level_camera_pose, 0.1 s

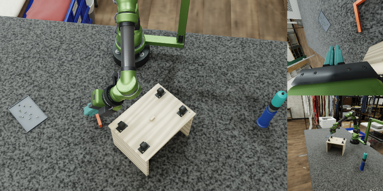R -195 912 507, -65 75 6, 75 64 15, 6. Camera 1108, -1 85 53, 100 1 0
R451728377435575506575564515006

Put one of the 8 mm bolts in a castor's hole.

R465724379443582501582557494000
